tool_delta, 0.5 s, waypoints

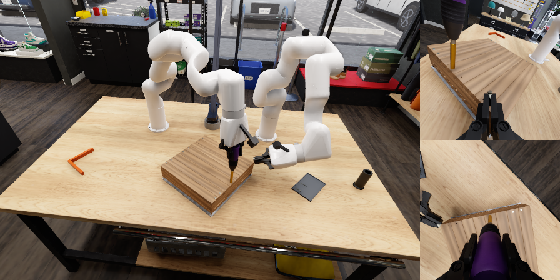R 105 544 611, 11 98 -14, -80 0 -60, 36. L 232 663 696, -94 32 9, 0 -27 96, 2. Camera 807, 2 63 78, 100 -3 0

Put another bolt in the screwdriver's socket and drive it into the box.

R497500507500499500464 L523514529516532494498
